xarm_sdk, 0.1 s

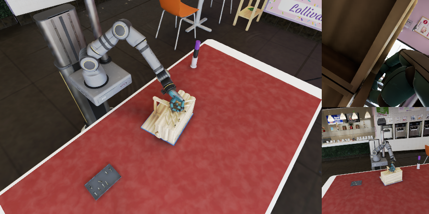R 595 124 158, 47 -81 -34, 86 50 0, 0, tips 15 34 90, 16 44 91, 6 36 59. Base. Camera 921 -368 946, -41 46 -79, 74 67 1
arm.set_servo_cartesian([595.4, 123.8, 158.2, -179.4, 70.0, 120.8])
arm.set_gripper_position(0)
arm.move_thumb(14.8, 33.5, 89.8)
arm.move_index(15.9, 43.9, 91.3)
arm.move_middle(5.7, 36.3, 58.5)
base.move(0.0, 0.0, 0.0)

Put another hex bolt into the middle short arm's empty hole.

arm.set_servo_cartesian([595.4, 123.4, 157.7, -179.3, 70.0, 120.8])
arm.set_gripper_position(3)
arm.move_thumb(14.8, 34.5, 89.2)
arm.move_index(15.7, 42.9, 90.7)
arm.move_middle(5.6, 36.4, 58.4)
